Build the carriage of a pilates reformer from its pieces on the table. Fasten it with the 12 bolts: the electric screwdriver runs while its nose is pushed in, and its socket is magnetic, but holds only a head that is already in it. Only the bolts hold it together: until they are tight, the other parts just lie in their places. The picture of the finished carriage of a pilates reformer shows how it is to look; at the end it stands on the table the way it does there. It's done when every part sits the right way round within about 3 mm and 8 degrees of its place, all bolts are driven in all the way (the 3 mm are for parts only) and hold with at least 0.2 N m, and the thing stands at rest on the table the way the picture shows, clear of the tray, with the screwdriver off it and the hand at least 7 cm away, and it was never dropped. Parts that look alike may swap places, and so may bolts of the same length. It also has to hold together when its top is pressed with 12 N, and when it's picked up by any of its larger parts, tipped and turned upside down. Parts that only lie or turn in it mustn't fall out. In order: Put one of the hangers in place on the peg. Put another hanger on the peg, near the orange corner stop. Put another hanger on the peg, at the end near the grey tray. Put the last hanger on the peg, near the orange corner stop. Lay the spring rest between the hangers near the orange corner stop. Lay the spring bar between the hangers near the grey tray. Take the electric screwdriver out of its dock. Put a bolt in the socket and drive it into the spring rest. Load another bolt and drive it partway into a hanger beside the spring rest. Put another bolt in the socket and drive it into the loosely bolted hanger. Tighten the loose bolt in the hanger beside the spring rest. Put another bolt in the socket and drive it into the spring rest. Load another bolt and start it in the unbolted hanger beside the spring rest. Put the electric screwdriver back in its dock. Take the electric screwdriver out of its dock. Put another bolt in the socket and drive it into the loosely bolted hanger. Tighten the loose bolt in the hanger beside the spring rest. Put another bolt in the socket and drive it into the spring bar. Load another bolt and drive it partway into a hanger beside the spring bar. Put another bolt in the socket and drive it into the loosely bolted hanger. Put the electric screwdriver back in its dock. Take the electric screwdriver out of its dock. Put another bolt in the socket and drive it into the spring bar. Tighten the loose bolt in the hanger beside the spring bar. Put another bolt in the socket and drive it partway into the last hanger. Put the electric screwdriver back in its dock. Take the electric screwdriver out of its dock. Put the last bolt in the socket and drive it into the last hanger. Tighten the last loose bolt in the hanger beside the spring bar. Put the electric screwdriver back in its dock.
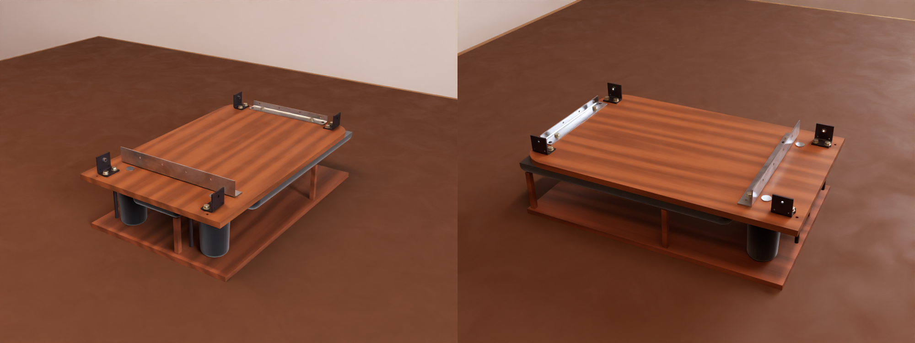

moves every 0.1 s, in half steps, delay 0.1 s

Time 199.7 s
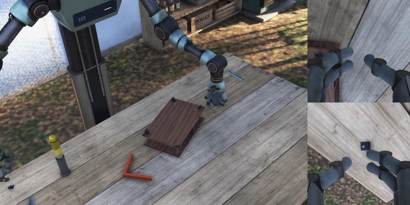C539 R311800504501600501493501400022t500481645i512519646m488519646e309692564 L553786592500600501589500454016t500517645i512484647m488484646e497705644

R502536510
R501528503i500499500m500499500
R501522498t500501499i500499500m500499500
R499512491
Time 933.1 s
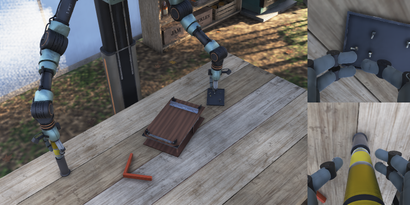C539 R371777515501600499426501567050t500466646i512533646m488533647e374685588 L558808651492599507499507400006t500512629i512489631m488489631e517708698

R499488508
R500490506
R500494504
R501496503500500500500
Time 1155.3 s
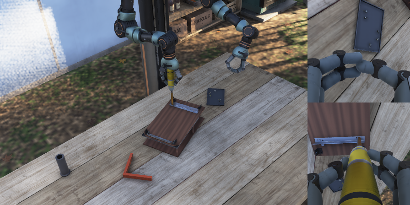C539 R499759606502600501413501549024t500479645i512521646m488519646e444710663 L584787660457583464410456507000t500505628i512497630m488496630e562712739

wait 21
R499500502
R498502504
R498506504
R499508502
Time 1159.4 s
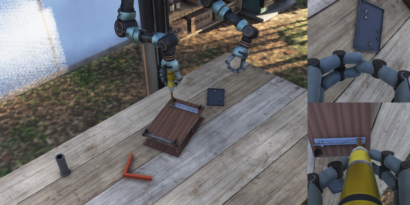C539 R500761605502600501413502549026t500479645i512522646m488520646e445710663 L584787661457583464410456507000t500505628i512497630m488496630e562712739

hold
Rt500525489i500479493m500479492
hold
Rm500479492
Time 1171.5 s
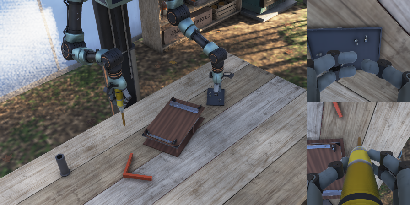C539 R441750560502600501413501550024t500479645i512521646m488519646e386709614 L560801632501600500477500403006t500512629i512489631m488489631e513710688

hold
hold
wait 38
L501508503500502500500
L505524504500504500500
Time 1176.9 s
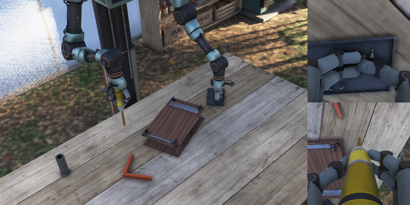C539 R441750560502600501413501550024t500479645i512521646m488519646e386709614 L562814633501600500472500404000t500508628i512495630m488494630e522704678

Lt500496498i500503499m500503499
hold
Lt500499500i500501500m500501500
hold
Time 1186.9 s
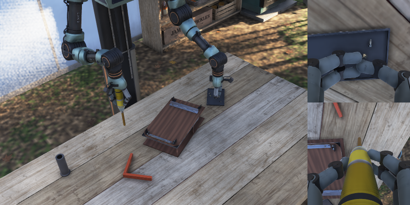C539 R441750560502600501413501550024t500479645i512521646m488519646e386709614 L560808634501600500472500404000t500505628i512496629m488496630e516708685

R519488512508490492500 L487486495496514505500
R537486522513480484500 L476478486492526510500
R562494532520470472500 L461470473486540514500
R580502542524464462500 L450466469481550516500
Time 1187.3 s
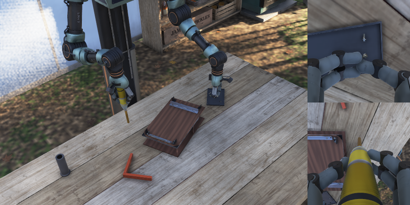C539 R448748563510599509409506540024t500479645i512521646m488519646e389710613 L556805631495600495458494409000t500505628i512496629m488496630e513709688

R590504548524462458500 L447462467474556515500
R590502550521464455500 L447460472472556515500
R594498554518468451500 L446454469471556512500
R592494551515472452500 L449454470470554509500
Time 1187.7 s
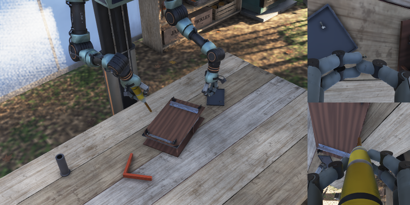C539 R468749573535588532407531517024t500479645i512521646m488519646e397711615 L544797623480596482427473437000t500505628i512496629m488496630e509711691

R590494550514474450500 L451452473466554508500
R587496551512478451500 L452452474465554507500
R583500550509484456500 L456454475465550505500
R577508545507490462500i500479492 L462460478468546504500
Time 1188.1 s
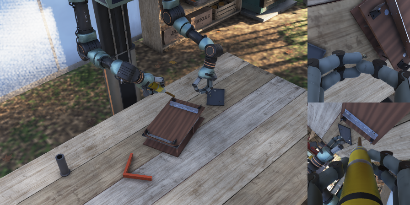C539 R488749584556567548422562506024t500479645i512521646m488519646e407712619 L533786617465589471411459479000t500505628i512496629m488496630e506712694

R555516534504494474500 L469472485473534502500
R530520521501498487500 L480484492482522501500
R511510509 L490492498491510501500
hold
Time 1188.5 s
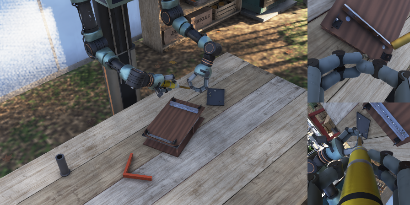C539 R499752591564556552432574505024t500480645i512521646m488519646e412712622 L528781614457583465410456507000t500505628i512496629m488496630e505712694

hold
hold
R497498501
hold
hold
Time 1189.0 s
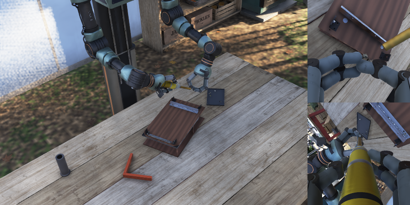C539 R499752591564556552432573505024t500479645i512521646m488519646e412712622 L528781614457583464410456508000t500505628i512496629m488496630e505712694

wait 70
Rt500525489
hold
R500500504t500525488
R506506507
R511510509
R513510510
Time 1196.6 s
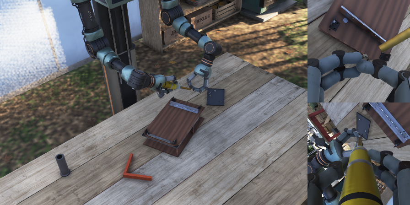C539 R501754591564556552432573505024t500480645i512521646m488519646e413712623 L528781614457583464410456508000t500505628i512496629m488496630e505712694

R510508508
R506506507 L498496504
R502502505
L497498501
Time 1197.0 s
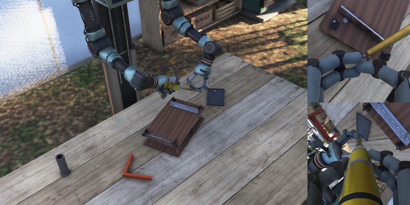C539 R503756593564556552432573504024t500480645i512521646m488519646e415712623 L528781614457583464410456508000t500505628i512496629m488496630e505712694

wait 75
R499496502
hold
R501496503
R501498503497498497500
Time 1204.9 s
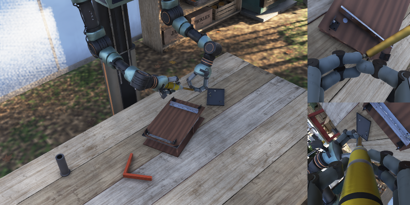C539 R503756593564556552432573505024t500480645i512521646m488519646e415712623 L528781614457583464410456508000t500505628i512496629m488496630e505712694

R500500504489490491500
R500500504482482486500
R500500504479480483500
R500500504479480483500
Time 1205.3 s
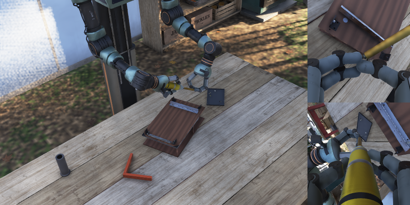C539 R504756593564556552440579489024t500479645i512521646m488519646e416712623 L528781614457583464410456508000t500506628i512496629m488496630e505712694

R500500504479480483500
R500500504477480482500
R500502504477480482500
R500500504478480485500
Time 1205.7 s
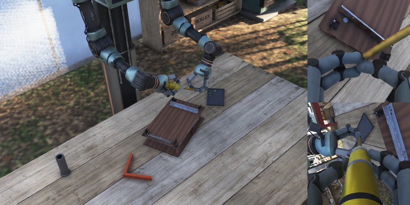C539 R504757594564556553455583467024t500480645i512521646m488519646e416712624 L528781614457583464410456508000t500506628i512496629m488496630e505712694

R498498504479480483500
R498498504484486487500
R498498504502502501500
R499496502518516514500
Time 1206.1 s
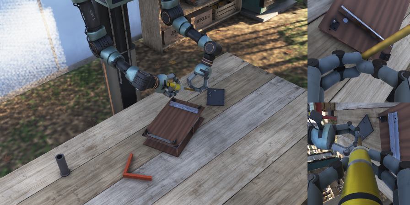C539 R504757594563557552463582456023t500480645i512521646m488519646e417712624 L528781614457583464410456508000t500505628i512496629m488496630e505712694

R499496502525520519500
R499496502525522519500
R499498502525522519500
R501498503525522519500
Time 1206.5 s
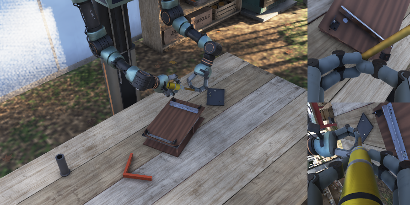C539 R504757594564556553446581479023t500480645i512521646m488519646e417712624 L528781614457583464410456508000t500505628i512496629m488496630e505712694

R501496503524522521500
R499496502524522521500
R499498502525522519500
R499498502525522519500
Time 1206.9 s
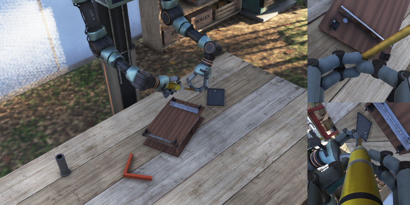C539 R504757594564556552432574504023t500480645i512521646m488519646e417712624 L528781614457583464410456508000t500505628i512496629m488496630e505712694

R499496502525522519500
R499496502523522518500
R499498502525522519500
R501498503525522519500
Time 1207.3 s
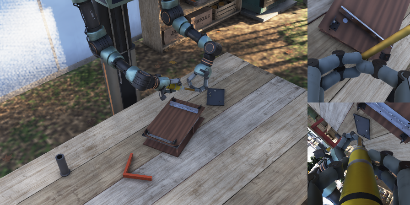C539 R505757594565556552426562525023t500480645i512521646m488519646e417712624 L528781614457583464410456508000t500505628i512496629m488496630e505712694

R501498503523522518500
R499498502523522518500
R499498502525522519500
R499496502521518517500 L497500501
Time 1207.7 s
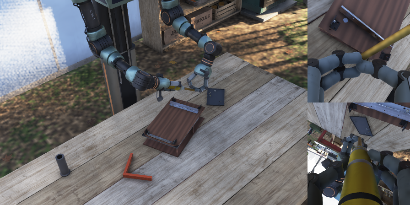C539 R505758593565556551424542551023t500480645i512521646m488519646e416712624 L528781614457583464410456508000t500505628i512496629m488496630e505712694

R498496499511510509500
R496494498500500500500 L497496501
R491490496489490491500
R486486492481482483500
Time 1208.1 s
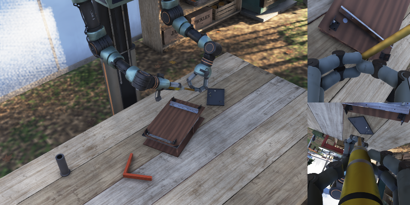C539 R504757593565556551424540552023t500480645i512521646m488519646e416712624 L528781614457583464410456508000t500505628i512496629m488496630e505712694

R484484491476478479500
R484484491476478479500 L499500502i500501500
R484486491477478482500
R488486493481482483500
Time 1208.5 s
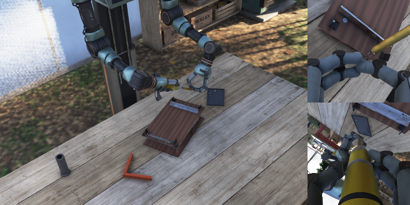C539 R501754591564556552425558531023t500480645i512521646m488519646e413712622 L528781614457583464410456508000t500505628i512497629m488496630e505712694

R494490498489490491500
Lt500499500
R499498502498500499500
hold
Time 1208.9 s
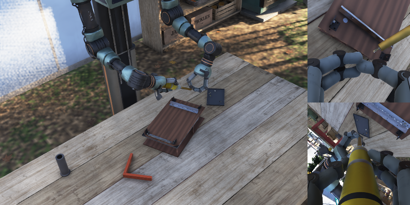C539 R500753590565556552426563524023t500480645i512521646m488519646e413712622 L528781614457583464410456508000t500505628i512497629m488496630e505712694

R497496501
hold
hold
hold
hold
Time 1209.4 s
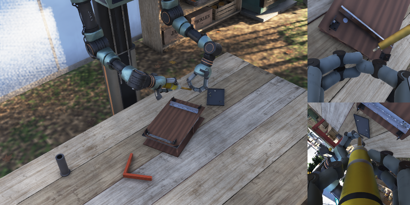C539 R500753590565556552426563524023t500480645i512521646m488519646e413712622 L528781614457583464410456508000t500505628i512497629m488496630e505712694

hold
hold
hold
hold
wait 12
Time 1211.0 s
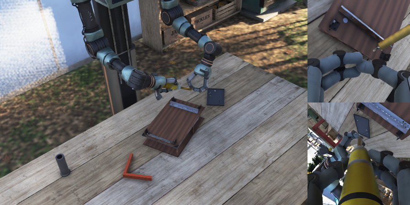C539 R500753590565556552426563524023t500480645i512521646m488519646e413712622 L528781614457583464410456508000t500505628i512497629m488496630e505712694

hold
hold
hold
hold
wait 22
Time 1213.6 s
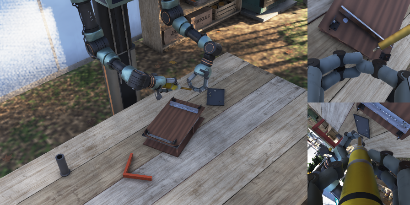C539 R500753590565556552426563524023t500480645i512521646m488519646e413712622 L528781614457583464410456508000t500505628i512497629m488496630e505712694

hold
hold
hold
hold
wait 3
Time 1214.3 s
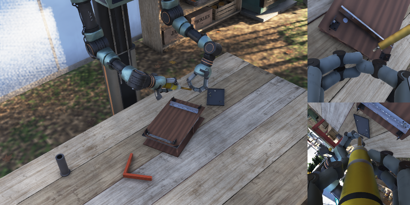C539 R500753590565556552426563524023t500480645i512521646m488519646e413712622 L528781614457583464410456508000t500505628i512497629m488496630e505712694

hold
hold
hold
hold
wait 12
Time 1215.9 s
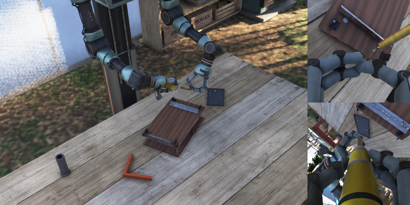C539 R500753590565556552426563524023t500480645i512521646m488519646e413712622 L528781614457583464410456508000t500505628i512497629m488496630e505712694

hold
hold
hold
hold
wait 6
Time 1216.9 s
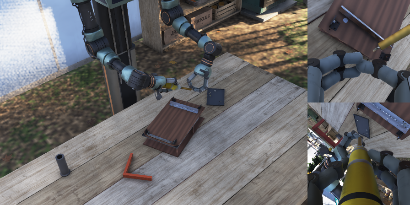C539 R500753590565556552426563524023t500480645i512521646m488519646e413712622 L528781614457583464410456508000t500505628i512497629m488496630e505712694

R497496503
R488484502497500507500
R477472499491500516500
R454472492483502532500
R428484485476506547500
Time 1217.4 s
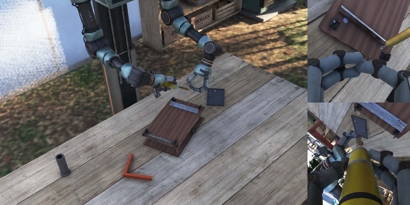C539 R497750590560564549421557522023t500479645i512521646m488519646e412712624 L528781614457583464410456508000t500505628i512497629m488496630e505712694

R413488479472514553500
R407488474471520555500
R406486472472526553500
R406484470474530548500
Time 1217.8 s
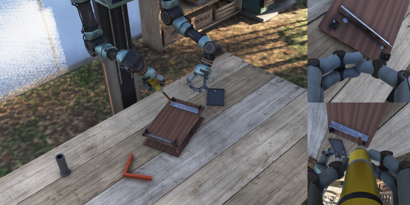C539 R478749584533590527407527524023t500480645i512521646m488519646e410713631 L528781614457583464410456508000t500505628i512497629m488496630e505712694

R406484470474534543500
R414486473475536539500
R433496483481528529500
R458508491491518518500
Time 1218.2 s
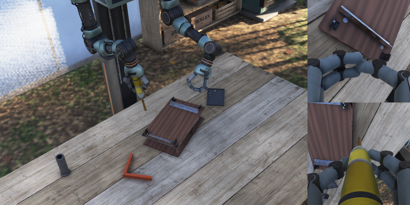C539 R458746578508600504411505545023t500479645i512521646m488519646e408713637 L528781614457583464410456508000t500505628i512497629m488496630e505712694

R479508498496508509500
R491502501
R497498501499500502500
hold
